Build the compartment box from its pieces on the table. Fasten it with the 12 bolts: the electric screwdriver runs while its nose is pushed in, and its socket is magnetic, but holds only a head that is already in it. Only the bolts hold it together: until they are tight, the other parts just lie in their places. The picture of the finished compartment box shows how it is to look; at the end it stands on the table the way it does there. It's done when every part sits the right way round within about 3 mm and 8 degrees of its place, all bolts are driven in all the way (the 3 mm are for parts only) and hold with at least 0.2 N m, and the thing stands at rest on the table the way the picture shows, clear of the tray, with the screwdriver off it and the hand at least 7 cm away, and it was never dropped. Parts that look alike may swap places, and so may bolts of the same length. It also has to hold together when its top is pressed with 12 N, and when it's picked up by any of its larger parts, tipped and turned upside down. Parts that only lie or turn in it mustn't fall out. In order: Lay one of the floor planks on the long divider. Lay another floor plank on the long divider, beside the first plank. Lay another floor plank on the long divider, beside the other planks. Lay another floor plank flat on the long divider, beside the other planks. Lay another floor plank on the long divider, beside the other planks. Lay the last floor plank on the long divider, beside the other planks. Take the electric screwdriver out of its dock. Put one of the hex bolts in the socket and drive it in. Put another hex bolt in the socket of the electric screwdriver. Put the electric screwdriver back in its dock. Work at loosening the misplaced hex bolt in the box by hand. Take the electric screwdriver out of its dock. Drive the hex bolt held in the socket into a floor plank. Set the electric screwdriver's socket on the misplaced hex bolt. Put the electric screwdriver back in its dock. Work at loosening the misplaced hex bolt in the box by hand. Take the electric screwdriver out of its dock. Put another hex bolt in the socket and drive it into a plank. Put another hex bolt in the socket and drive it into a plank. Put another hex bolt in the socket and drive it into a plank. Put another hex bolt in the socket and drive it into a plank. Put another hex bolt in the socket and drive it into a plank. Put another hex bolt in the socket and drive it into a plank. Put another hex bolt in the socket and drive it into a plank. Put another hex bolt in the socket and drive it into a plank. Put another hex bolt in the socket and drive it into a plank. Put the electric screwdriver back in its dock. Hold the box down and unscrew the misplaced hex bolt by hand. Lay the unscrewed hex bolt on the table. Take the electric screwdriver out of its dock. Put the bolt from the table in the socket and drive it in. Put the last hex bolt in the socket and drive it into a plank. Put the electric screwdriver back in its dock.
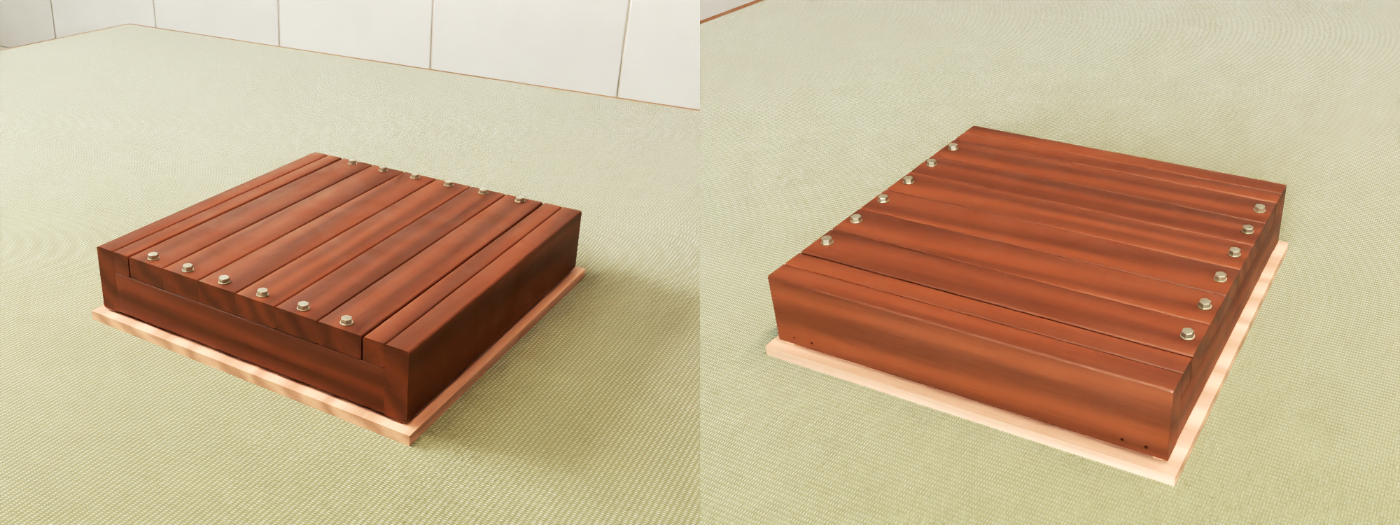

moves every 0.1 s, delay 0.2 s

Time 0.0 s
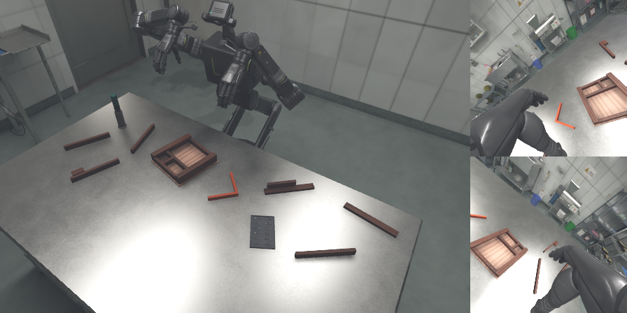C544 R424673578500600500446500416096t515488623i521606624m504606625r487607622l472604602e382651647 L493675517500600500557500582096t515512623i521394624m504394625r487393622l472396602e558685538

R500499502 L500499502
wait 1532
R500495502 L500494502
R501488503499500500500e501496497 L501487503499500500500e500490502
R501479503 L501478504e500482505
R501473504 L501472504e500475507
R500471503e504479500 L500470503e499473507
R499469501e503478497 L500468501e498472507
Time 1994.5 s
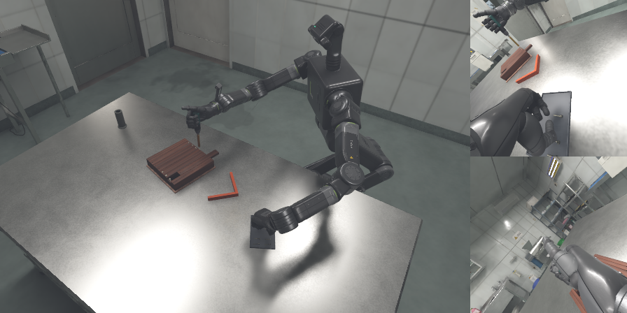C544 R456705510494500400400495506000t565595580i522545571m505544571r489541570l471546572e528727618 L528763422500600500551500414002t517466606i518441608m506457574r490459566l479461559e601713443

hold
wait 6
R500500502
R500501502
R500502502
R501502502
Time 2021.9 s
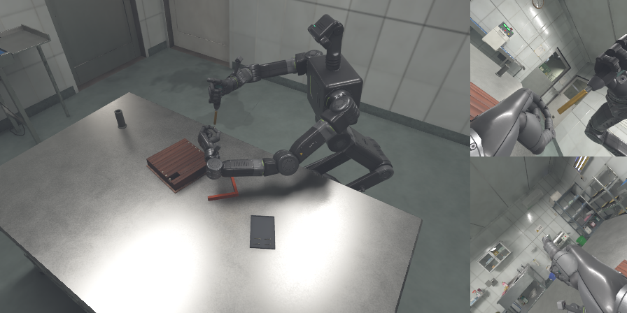C544 R484674513514500401403483486000t565595580i522544570m505543570r489540570l471546572e521710632 L475724530542496591588525460000t518461606i519448608m506456564r489458557l478458552e553737489

L502493499
L502493500t500496498
L502494500
L501495501
hold
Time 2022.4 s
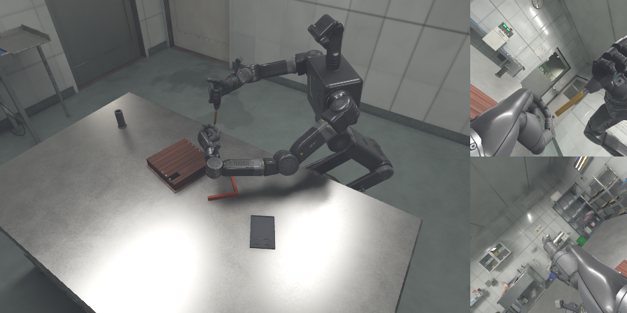C544 R484674513514500401403483486000t565595580i522544570m505543570r489540570l471546572e521710632 L475723529542496591588525460000t518461606i519448608m506456564r489458557l478458552e553737488

hold
L502498502
hold
hold
hold
hold
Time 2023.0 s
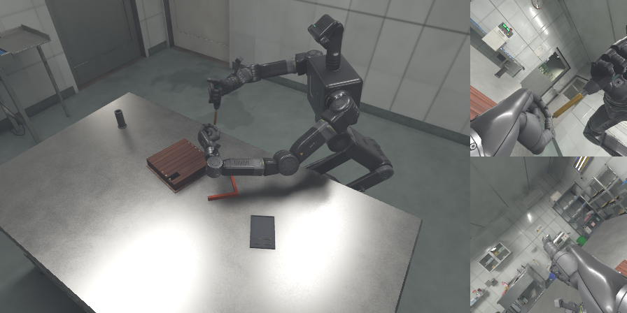C544 R484674513514500401403483486000t565595580i522544570m505543570r489540570l471546572e521710632 L475722529542496591588525460000t518461606i519448608m506456564r489458557l478458552e553737488

L501497501
L502495501
L502495501
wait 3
L501499501
L501500501
L501503501
L500506501
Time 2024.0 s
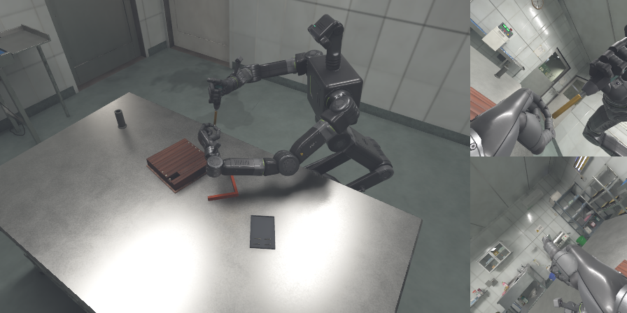C544 R484674513514500401403483486000t565595580i522544570m505543570r489540570l471546572e521710632 L475721529542496591588525460000t518461606i519448608m506456564r489458557l478458552e553736488

L500509502i501504498
L500510503
L500510502
L500506501
L501503500t500496499
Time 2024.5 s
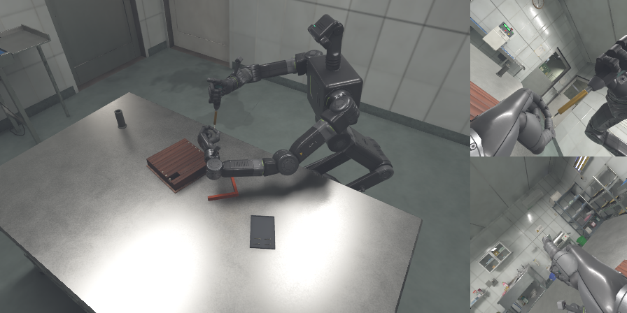C544 R484674513514500401403482486000t565595580i522544570m505543570r489540570l471546572e521710632 L475725530542496591588525460000t517460606i520450607m506456564r489458557l478458552e553737489

hold
hold
Li500504498
hold
Lt501496498
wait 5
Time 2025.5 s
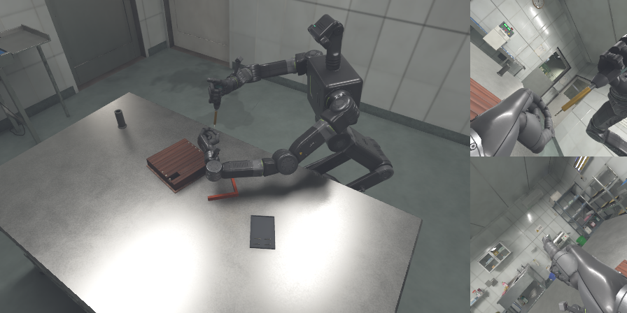C544 R484674513514500401403483486000t565595580i522544570m505543570r489540570l471546572e521710632 L474727529542496591588525460000t517459607i519450608m506456564r489458557l478458552e553737489

hold
hold
hold
hold
hold
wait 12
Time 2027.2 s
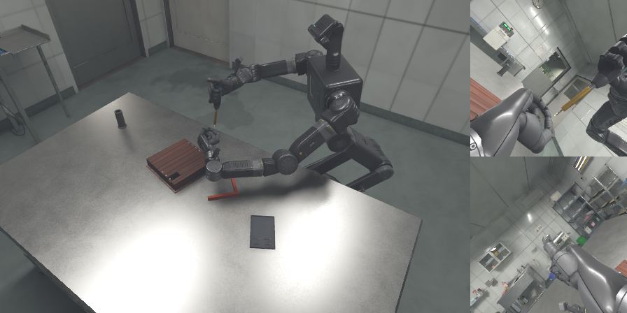C544 R484674513514500401403483486000t565595580i522544570m505543570r489540570l471546572e521710632 L474727529542496591588525460000t517459607i519450608m506456564r489458557l478458552e553737489

hold
hold
hold
hold
hold
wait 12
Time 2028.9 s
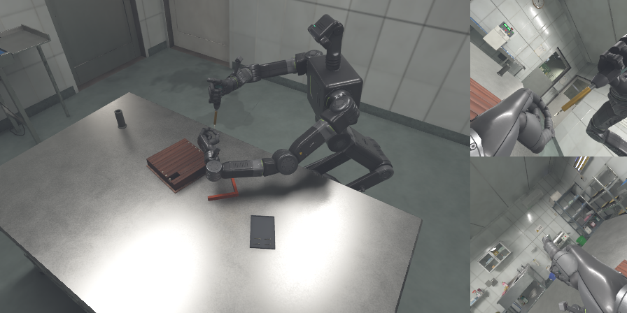C544 R484674513514500401403483486000t565595580i522544570m505543570r489540570l471546572e521710632 L474727529542496591588525460000t517459607i519450608m506456564r489458557l478458552e553737489

hold
hold
hold
hold
hold
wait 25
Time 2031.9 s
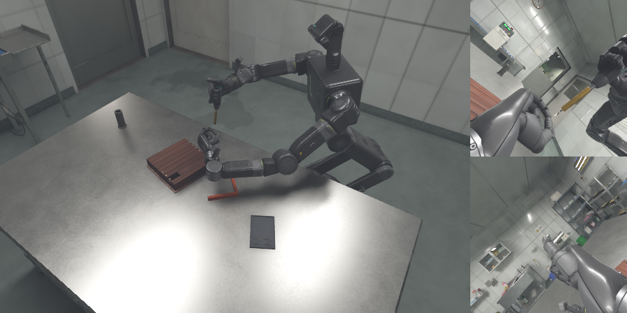C544 R484674513514500401403483486000t565595580i522544570m505543570r489540570l471546572e521710632 L474727529542496591588525460000t517459607i519450608m506456564r489458557l478458552e553737489

hold
hold
hold
hold
hold
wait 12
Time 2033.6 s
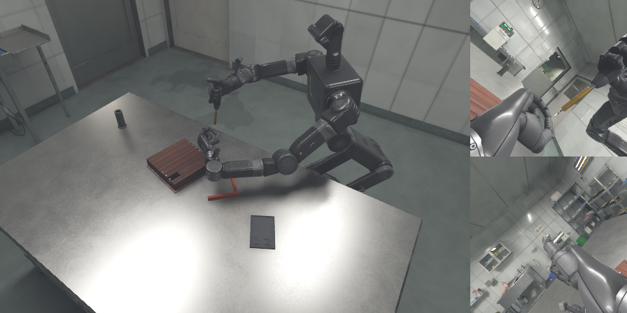C544 R484674513514500401403483486000t565595580i522544570m505543570r489540570l471546572e521710632 L474727529542496591588525460000t517459607i519450608m506456564r489458557l478458552e553737489

hold
hold
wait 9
R499501501 L502499498499500501500i501503498
R494506499501502499500 L506500490496500502500t501500499i500498499m500500502r500501502l501500501
R489511497501503498500 L511501480492501504500t500506501i499492500m500500504r501503504l501502505
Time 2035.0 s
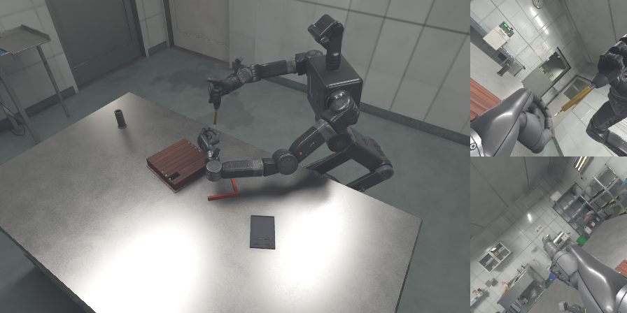C544 R484674513514500401403483486000t565595580i522544570m505543570r489540570l471546572e521710632 L474727529542496591588525460000t517459607i519450608m506456564r489458557l478458552e553737489

R487514495500504498500 L515502470489502506500t500509501i498489501m500501508r501502507l501502506
R486515495500504498500 L517502463488502507500
R484518496500505497500 L519504459486502508500t500504499m500500505l500501503
R482519497500505497500 L520505457484502509500r500500502e509484472
R481521496500505497500 L522505455483502509500
